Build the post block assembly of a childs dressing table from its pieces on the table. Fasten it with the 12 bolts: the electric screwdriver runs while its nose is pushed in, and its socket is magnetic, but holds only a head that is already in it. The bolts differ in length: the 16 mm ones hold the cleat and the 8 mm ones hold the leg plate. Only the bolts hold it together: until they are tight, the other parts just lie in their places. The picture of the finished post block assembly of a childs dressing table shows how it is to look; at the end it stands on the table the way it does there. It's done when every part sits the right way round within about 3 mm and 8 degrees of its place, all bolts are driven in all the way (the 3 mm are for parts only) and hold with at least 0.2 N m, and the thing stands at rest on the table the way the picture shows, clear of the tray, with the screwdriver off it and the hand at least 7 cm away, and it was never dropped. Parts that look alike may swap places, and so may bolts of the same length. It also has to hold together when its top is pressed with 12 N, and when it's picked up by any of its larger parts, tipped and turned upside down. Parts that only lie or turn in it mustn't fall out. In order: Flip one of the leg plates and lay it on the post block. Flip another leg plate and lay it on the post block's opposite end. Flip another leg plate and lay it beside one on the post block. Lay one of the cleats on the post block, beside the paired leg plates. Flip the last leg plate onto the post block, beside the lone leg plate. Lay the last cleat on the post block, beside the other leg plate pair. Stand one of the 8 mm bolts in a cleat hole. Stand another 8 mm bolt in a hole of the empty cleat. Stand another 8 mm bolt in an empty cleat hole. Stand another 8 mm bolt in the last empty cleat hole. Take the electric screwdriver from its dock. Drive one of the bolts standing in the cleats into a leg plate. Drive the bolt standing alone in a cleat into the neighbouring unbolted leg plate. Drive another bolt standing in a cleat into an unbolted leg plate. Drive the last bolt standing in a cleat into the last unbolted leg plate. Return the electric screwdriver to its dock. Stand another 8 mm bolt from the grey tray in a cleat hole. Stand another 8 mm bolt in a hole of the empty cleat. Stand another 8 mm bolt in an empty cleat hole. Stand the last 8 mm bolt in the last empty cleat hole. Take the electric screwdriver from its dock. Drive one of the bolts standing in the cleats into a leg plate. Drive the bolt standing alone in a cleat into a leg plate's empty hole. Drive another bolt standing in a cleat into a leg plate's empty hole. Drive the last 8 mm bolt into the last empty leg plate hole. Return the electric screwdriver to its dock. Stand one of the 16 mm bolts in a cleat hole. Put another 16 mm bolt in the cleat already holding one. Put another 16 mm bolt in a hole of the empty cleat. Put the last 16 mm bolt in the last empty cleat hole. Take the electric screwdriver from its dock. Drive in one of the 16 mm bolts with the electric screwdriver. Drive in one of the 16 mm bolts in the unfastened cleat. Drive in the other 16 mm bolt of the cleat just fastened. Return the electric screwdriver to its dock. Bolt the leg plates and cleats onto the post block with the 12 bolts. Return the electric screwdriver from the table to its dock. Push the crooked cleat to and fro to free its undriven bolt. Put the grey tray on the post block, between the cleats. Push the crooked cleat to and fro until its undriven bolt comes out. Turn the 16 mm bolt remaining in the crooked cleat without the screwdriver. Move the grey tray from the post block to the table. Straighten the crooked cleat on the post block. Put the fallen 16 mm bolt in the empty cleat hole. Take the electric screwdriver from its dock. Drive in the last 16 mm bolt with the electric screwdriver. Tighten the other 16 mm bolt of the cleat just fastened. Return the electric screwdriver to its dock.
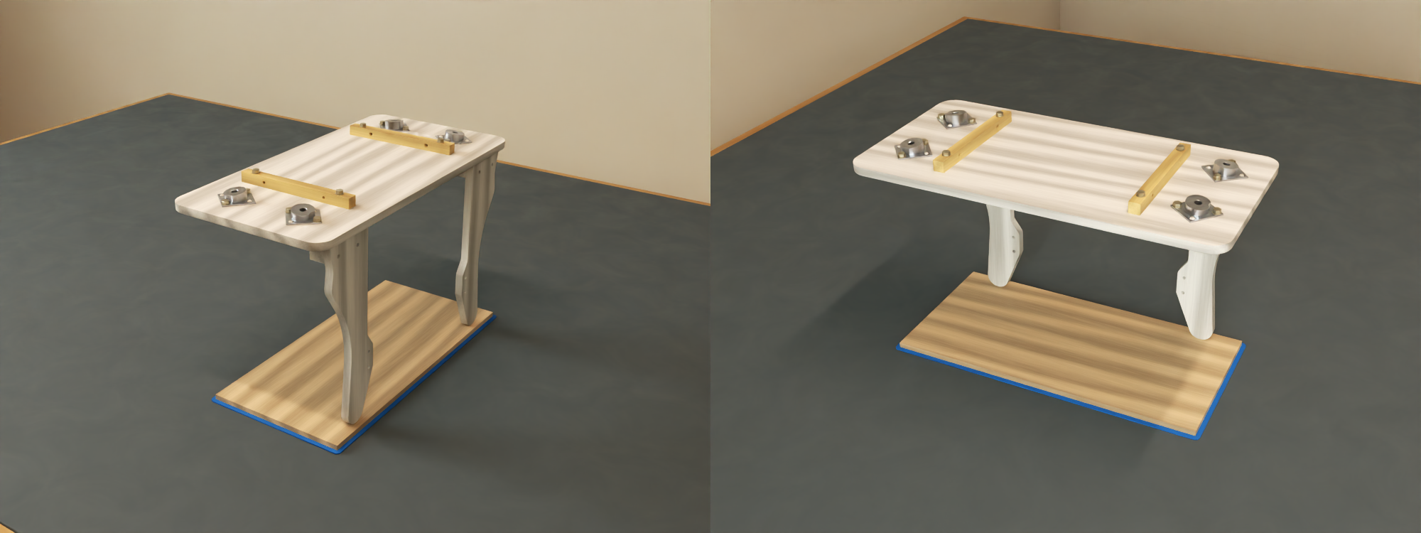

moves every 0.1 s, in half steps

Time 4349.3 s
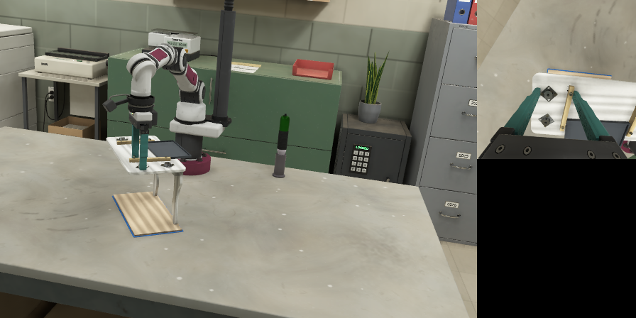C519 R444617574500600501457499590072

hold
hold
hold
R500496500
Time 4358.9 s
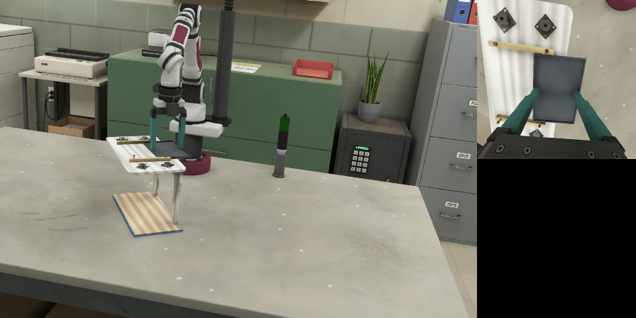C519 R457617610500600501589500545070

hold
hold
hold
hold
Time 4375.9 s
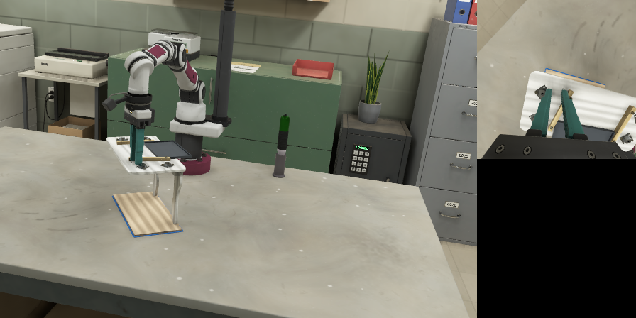C519 R442617576499600501442499582019

hold
hold
R498500501500498500490
hold
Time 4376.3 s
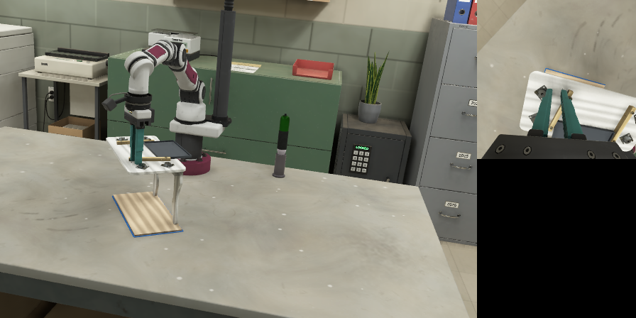C519 R441617576499600501442499582010

hold
hold
R500498500
R502490499
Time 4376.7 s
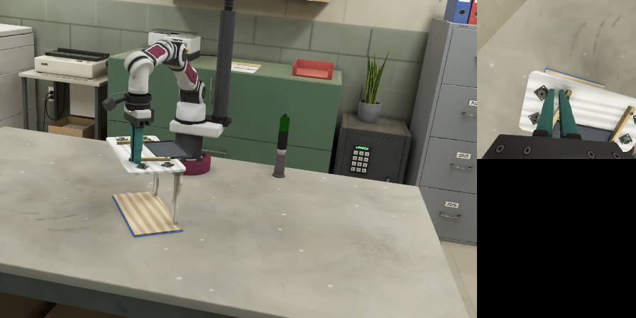C519 R441617577499600501442499581008

R502482499
R500480500
R500482500500504500500
R500490500500522500500
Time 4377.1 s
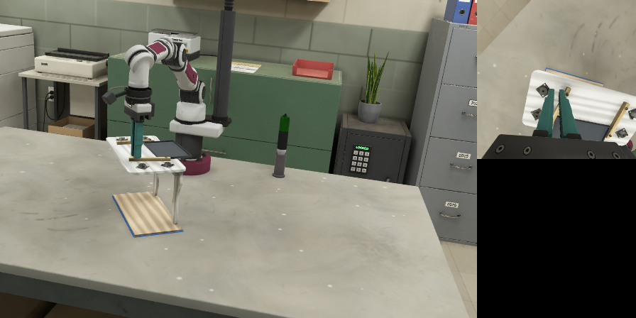C519 R441613576499600501444499583008

R504496499500534500500
R509498496500524500500
R513498490500508500540
R510498493500500500540
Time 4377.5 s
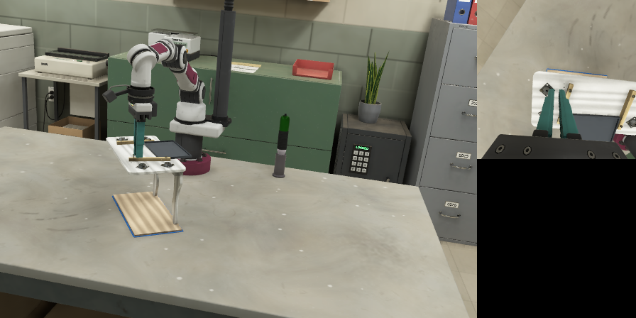C519 R443612575499600501456499590009

R503500498500500500540
R500500500500500500540
R500500500500500500540
R500500500500500500536
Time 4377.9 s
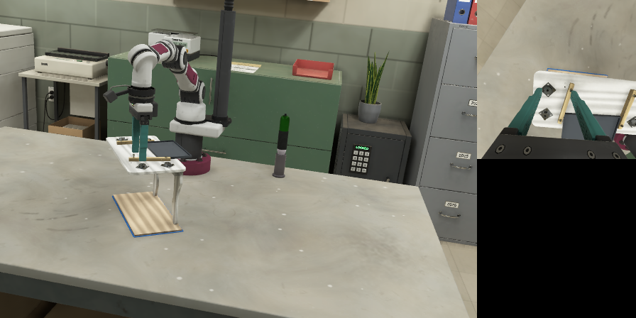C519 R443612575499600501456499590059

hold
hold
R500502500
R500512500
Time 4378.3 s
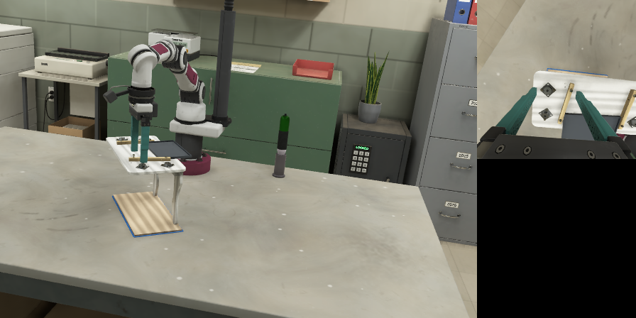C519 R443613575499600501456499590080

R500520500
R500520500
R499518498
R499514498
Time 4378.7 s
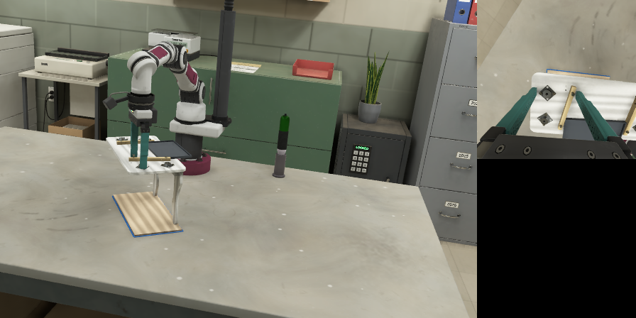C519 R443617575499600501456499590080

R500510500
hold
hold
R500500500
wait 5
R500500500500500500492
hold
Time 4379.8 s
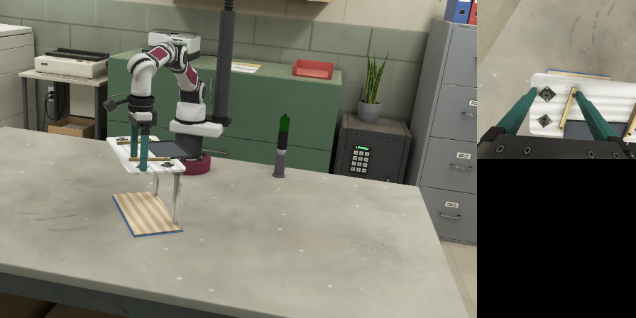C519 R443618575499600501456499590080

hold
hold
R500500500500500500483
hold
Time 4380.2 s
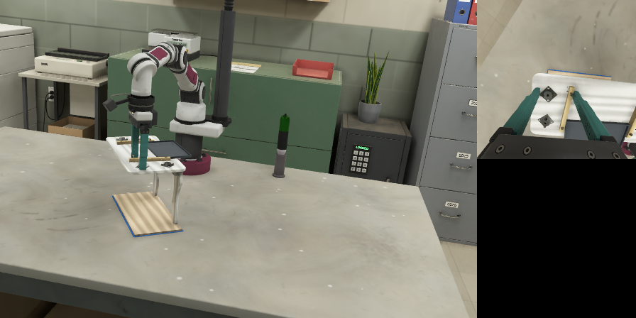C519 R444618574499600500456500590066

R498500501
hold
R500500500
hold
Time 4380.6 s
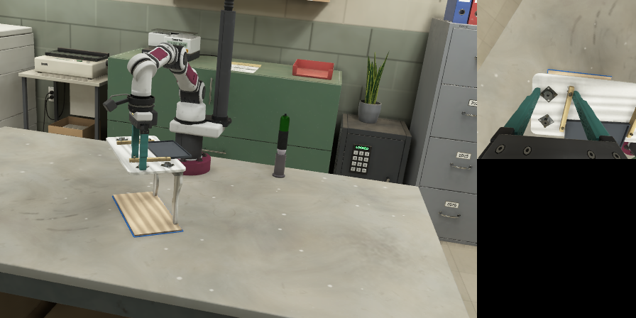C519 R444618574499600500457499590065

R500500497
hold
hold
hold
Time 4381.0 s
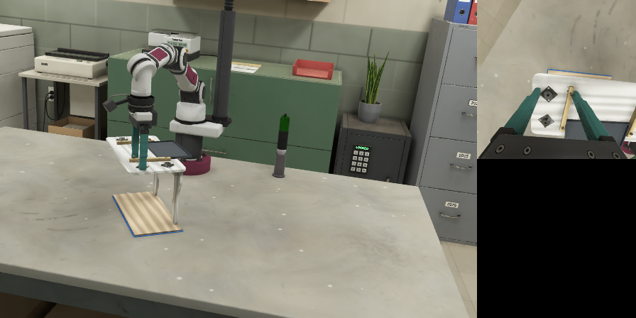C519 R444618574499600501457499590065

hold
hold
hold
hold
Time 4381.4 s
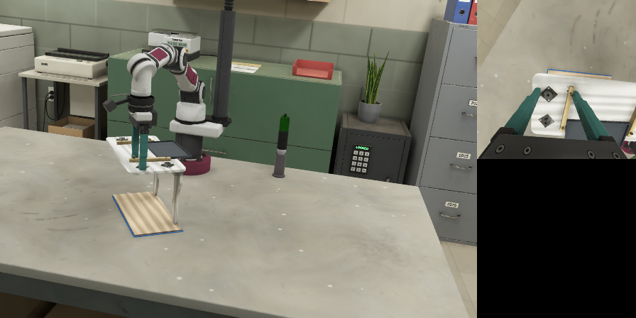C519 R444618574499600501457499590065

hold
hold
hold
R500500497500496500514
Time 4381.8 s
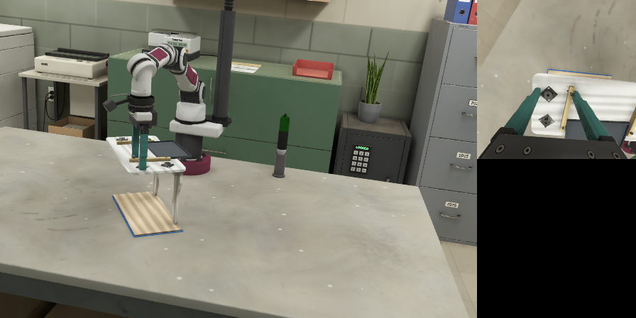C519 R444618574499600501457499590065

R500500497500496500511
hold
hold
R498496501
